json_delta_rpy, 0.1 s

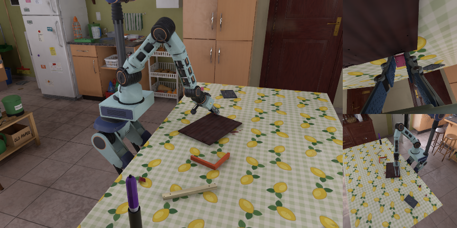R 472 203 44, 31 68 -67, -91 41 0, 22. Base. Camera 721 -1236 726, -31 85 -43, 94 33 -3

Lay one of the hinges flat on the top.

{"arm": {"position": {"x": -0.5, "y": 0.6, "z": -1.2}, "rotation": {"roll": -0.4, "pitch": 0.1, "yaw": 0.0}, "grip": 0.00}}
